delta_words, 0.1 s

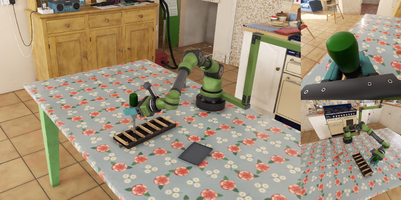R -81 639 1236, -81 39 44, 42 -15 90, 42. Camera 814, 1 43 90, 100 -2 0

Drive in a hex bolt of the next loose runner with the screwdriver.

R down 4 near 8 tipnear 6 tipright 2 close 10
